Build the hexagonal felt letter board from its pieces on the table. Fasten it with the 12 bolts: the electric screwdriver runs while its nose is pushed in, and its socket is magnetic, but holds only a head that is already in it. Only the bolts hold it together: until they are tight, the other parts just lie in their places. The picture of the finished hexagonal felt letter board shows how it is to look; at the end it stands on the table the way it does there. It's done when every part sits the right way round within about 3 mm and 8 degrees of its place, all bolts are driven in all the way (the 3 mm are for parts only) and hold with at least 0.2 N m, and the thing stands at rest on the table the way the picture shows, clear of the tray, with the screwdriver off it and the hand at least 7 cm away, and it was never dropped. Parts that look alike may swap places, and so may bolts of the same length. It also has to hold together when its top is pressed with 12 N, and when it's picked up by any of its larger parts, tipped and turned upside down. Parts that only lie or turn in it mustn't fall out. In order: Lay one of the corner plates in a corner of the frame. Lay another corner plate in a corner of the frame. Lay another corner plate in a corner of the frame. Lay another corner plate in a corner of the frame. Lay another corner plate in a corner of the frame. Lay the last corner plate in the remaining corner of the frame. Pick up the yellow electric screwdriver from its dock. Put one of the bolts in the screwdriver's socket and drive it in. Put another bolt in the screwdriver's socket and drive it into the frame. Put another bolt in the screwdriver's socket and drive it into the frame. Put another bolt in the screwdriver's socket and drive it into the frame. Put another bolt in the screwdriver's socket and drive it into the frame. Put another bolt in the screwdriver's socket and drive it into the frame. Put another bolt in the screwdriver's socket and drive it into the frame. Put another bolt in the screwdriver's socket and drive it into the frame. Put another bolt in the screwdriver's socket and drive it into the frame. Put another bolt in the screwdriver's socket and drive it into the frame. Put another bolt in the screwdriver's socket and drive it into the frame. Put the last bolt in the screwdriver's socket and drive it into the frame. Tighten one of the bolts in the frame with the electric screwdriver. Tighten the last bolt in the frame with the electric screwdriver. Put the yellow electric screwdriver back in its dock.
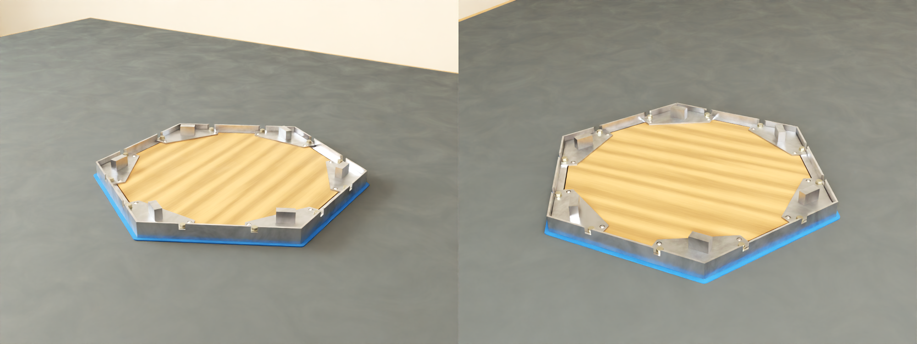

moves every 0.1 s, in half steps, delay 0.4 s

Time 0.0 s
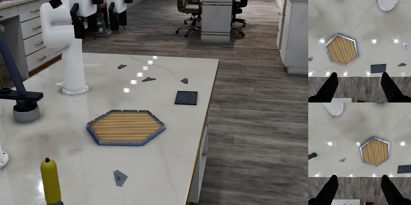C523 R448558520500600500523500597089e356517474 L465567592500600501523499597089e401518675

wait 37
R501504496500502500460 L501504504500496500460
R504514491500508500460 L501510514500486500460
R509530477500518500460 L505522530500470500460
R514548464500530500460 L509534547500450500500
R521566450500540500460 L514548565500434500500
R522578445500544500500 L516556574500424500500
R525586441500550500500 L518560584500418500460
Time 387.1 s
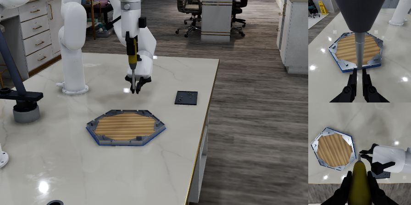C523 R477590592500600501523499597034e391529529 L478633597481552417403500523012e425518657

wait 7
R500498498 L501500504
R498496490 L503502514
R491496480 L508502531
R479494466500496500500 L515502554502500501500
R464500455500490500500 L530502571509498502500
R449510451500482500500 L557502575528496504500
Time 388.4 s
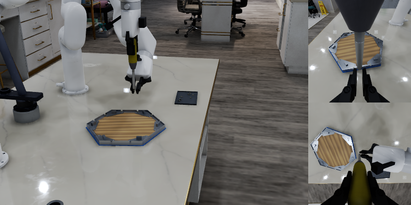C523 R477590592500600501523499597034e391529528 L478633598480552417403500523012e425518657

R436520450500476500500 L580502565547494507496
R426526450500474500500 L602500545565488507500
R425526444500474500500 L609502527574484507500
R420526441498472500500 L617494515579482503500
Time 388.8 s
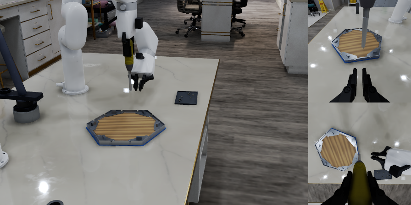C523 R473590586500600501519499598034e387524522 L482634608481554418402499522012e426519659

R422526443498472500500 L616492519580478499500
R431526453500476502500 L612492522579478495500
R442530456500480502500 L611496525579478493500
R462534472498486500500 L598508522570480491500
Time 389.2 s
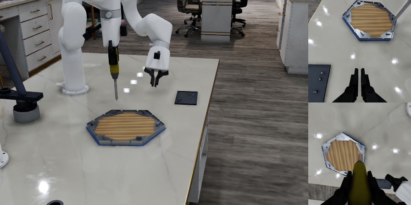C523 R456596573501600502498498600034e375515501 L504634619483585451402485508006e431520657

R473538484498492500500 L588522514561482489500
R486530493 L557540507543488492500
R498514499 L529546501523494494500
R500504502 L512540499511498495500
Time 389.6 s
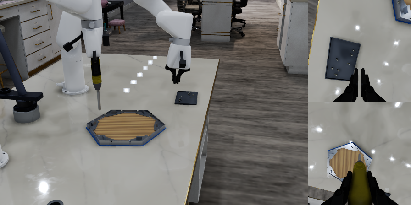C523 R443602563500600502482498598034e369515488 L527633624489599501402489485006e444528650

L501524498
L500510498
R500498500
hold
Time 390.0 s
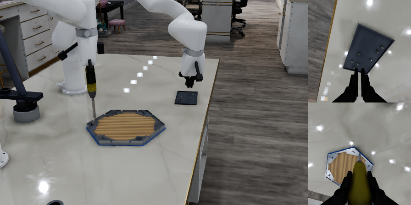C523 R440608561500600501480499598034e369515488 L538640625491597525403498475006e453535644

L500498498
hold
hold
hold
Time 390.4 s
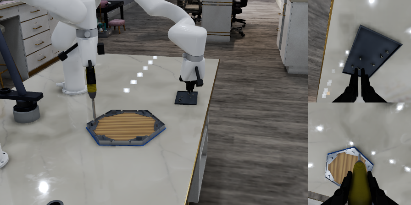C523 R440608561500600501480499598034e369515489 L538644625493596526403499475006e454536643

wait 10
L500502500
R500500500 L501512498
R500502498 L501522494500498500500
R500504498 L500526492500496500500
R500504500 L500522492500496500500e513512503
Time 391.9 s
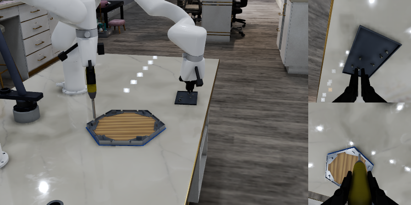C523 R440608561500600501480499598034e369515489 L538644625493596526403500475006e453536643

L501516496
R500502500 L498516499
R502502500
hold
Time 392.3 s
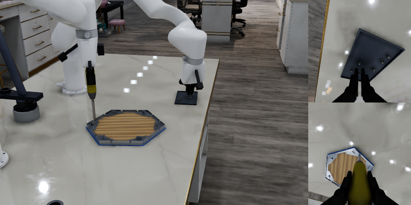C523 R440609561500600501480499598034e369515489 L538647624492596526403499474006e455538642

R500500498 L500500502
hold
hold
hold
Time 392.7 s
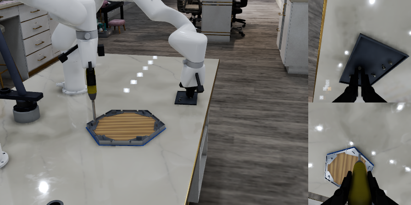C523 R440610561500600501480499598034e370515489 L538650623492596526404499473006e457539643

hold
R500500500
R500502500 L500502500
R500504500 L500502500500500500494
R500504500
hold
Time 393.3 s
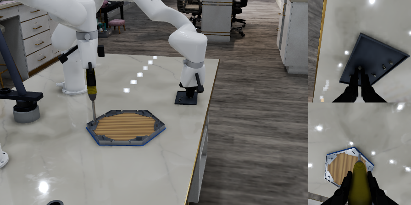C523 R440610561500600501480499598034e369515489 L538650623492596526404499473006e457539643

R500502500
hold
hold
hold
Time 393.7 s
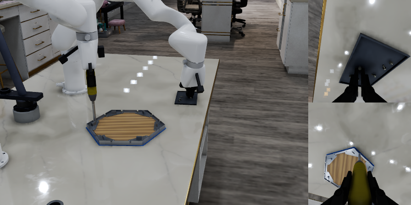C523 R440611561500600501480499598034e370515489 L538650623492596526404499473006e457540643

hold
hold
hold
hold
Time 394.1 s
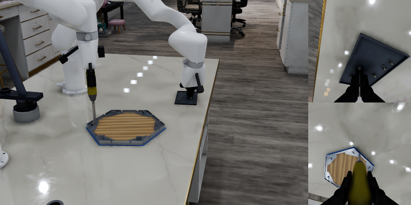C523 R440611561500600501480499598034e370515490 L538650623492596526404499473002e457540643

R500504500 L500488500
R500506500 L500472498
R500508500498500500500 L497442497496502501500
R500510498 L486424495488504503500
R498510499 L453430491466510506500
R497508497 L414458484445518509500
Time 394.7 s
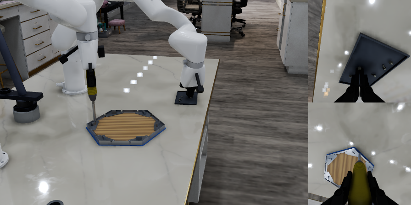C523 R440611561500600501480499598034e370515490 L538649623492596526404499473002e456538643

L393486485430522509500
L389496482423524506500
R500508498 L388504480421524505500
R501508498 L383506475418522501500
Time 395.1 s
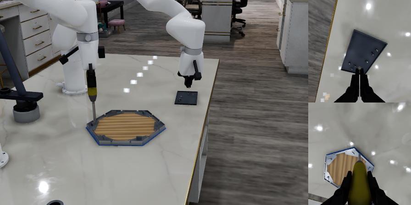C523 R440611561500600501480499598034e370515490 L531635622491599511402493479002e444527650

L388502478419520499500
R499508496 L399496481427518495500
L416494485437514493500
R497506497 L433494485447510494500
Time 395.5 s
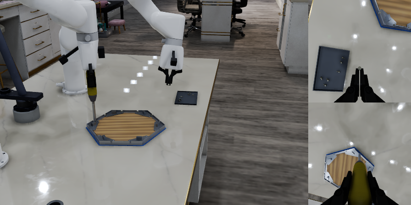C523 R440611561500600501480499598034e370515490 L507634618484591461401485504002e429519658

R498506499498500500500 L454496490462506497500
L472498494477504497500
L487500497489502498500
hold
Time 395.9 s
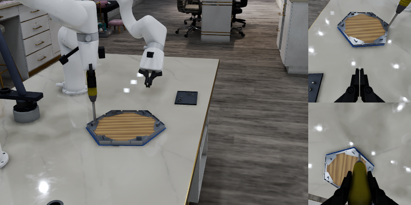C523 R440612561500600501480499598034e370515490 L489634615481566428402494519002e425518660

hold
R498508499
hold
R498508499
